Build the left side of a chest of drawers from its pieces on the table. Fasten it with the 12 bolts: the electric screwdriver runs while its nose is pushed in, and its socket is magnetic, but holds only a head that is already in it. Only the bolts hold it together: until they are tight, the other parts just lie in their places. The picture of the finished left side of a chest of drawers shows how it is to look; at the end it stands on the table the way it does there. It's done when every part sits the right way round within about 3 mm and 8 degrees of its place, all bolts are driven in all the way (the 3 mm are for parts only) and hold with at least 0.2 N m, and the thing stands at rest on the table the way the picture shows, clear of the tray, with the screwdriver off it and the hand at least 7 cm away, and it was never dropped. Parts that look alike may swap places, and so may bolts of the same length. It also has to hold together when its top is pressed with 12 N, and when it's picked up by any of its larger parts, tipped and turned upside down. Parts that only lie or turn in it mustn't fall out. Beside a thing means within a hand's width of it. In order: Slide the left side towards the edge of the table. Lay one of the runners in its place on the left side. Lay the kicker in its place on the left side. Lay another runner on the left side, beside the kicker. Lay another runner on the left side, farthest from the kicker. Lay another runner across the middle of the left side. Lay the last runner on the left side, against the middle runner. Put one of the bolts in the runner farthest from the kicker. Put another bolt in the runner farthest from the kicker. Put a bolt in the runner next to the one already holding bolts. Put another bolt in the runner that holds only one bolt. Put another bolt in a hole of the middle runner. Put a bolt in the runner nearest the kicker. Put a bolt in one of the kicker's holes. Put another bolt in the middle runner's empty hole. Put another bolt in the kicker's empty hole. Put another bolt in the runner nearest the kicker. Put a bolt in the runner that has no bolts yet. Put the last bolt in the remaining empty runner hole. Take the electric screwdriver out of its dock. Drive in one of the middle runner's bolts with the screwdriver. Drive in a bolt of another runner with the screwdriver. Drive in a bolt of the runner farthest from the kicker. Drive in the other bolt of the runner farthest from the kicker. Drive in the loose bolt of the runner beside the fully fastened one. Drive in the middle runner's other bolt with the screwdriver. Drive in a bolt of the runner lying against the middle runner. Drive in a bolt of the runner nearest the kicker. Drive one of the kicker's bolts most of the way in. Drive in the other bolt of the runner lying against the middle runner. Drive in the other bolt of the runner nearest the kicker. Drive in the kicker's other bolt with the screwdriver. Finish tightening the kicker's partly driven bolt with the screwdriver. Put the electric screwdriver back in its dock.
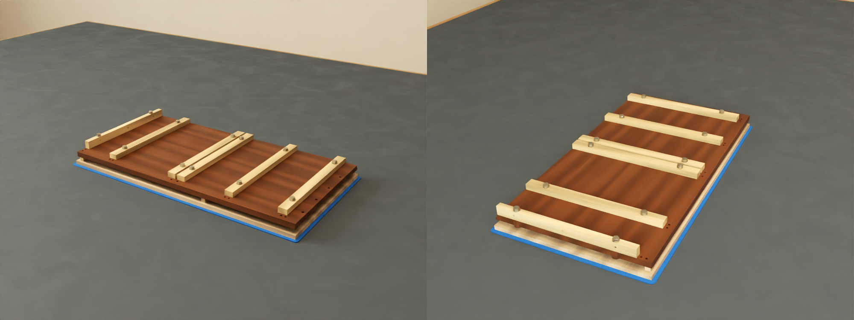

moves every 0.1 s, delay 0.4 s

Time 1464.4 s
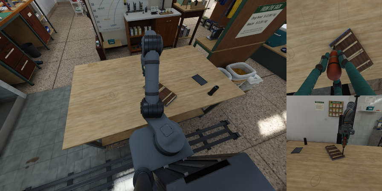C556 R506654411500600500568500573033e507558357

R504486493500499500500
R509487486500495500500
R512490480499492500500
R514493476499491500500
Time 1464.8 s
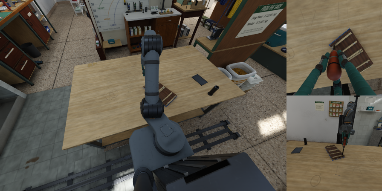C556 R506653410500600500568500573033e507557355

R513496477499491500500
R510499482499493500500
R507501489
R504501494500499500500
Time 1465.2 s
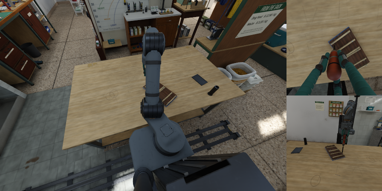C556 R510649404500600500562500578033e510551348

hold
hold
hold
hold
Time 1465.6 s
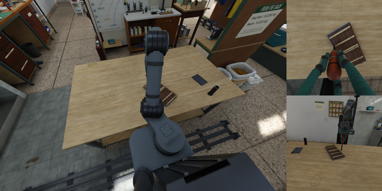C556 R514649398500600500556500583033e511549344

hold
hold
hold
hold
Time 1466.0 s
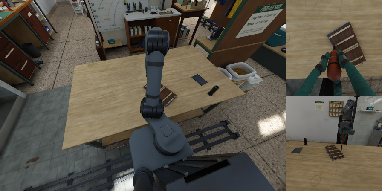C556 R514649397500600500555500583033e511549344

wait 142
R501499501
R502499501
R504500502
R505502503
R506503504
R506504503
R505504502
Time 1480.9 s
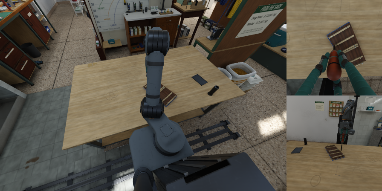C556 R514649398500600500555500583033e511549345

R503504501
R501502500
hold
R499499500
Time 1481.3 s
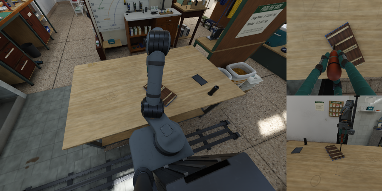C556 R517651399500600500555500583033e513550347

hold
hold
hold
hold
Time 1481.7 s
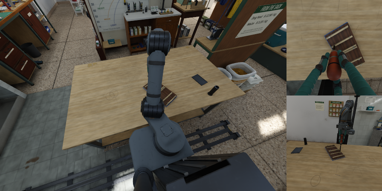C556 R517652400500600501555500583033e513550347

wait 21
R501498499
hold
R501498499
hold
hold
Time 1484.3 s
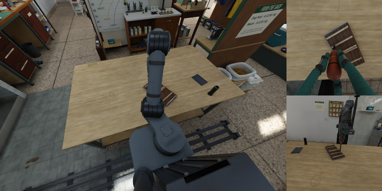C556 R517652399500600500555500583033e513550347

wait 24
R500500500
R500502500
hold
R500500499
hold
hold
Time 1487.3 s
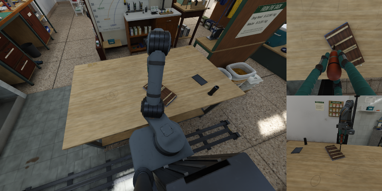C556 R517652399500600500555500583033e513550347

hold
hold
hold
hold
